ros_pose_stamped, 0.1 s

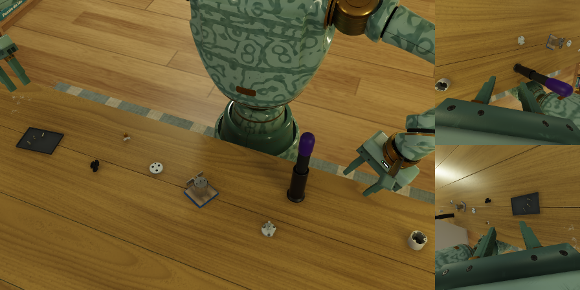R 430 -560 179, 17 55 -82, 18 -83 -52, 50. L 441 352 197, -3 -38 -92, -40 -84 36, 50. Base. Camera 1075 285 989, -60 -25 -76, -37 93 -1
right_pose: {position: {x: 0.4297, y: -0.5601, z: 0.1785}, orientation: {x: -0.952, y: -0.063, z: -0.107, w: 0.281}}
right_gripper: {position: 0.0501}
left_pose: {position: {x: 0.4405, y: 0.3525, z: 0.1972}, orientation: {x: 0.960, y: -0.201, z: 0.026, w: 0.194}}
left_gripper: {position: 0.0499}
base: {forward: 0.0000, left: 0.0000, turn_left: 0.000}

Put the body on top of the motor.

right_pose: {position: {x: 0.4374, y: -0.5526, z: 0.1519}, orientation: {x: -0.970, y: -0.087, z: -0.080, w: 0.210}}
left_pose: {position: {x: 0.4400, y: 0.3934, z: 0.1658}, orientation: {x: 0.961, y: -0.225, z: 0.034, w: 0.157}}
